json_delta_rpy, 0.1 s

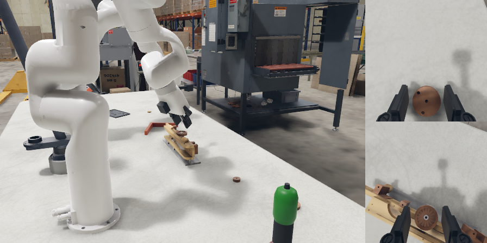R 417 8 877, 45 21 -87, 42 -91 0, 46. L 557 531 792, 11 48 -87, 97 -22 0, 51. Camera 37 -1019 1201, 34 90 -29, 94 -35 -1

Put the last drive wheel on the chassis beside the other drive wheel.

{"right": {"position": {"x": 0.0, "y": 0.1, "z": 0.0}}, "left": {"position": {"x": 0.0, "y": 0.1, "z": 0.0}, "grip": 0.42}}
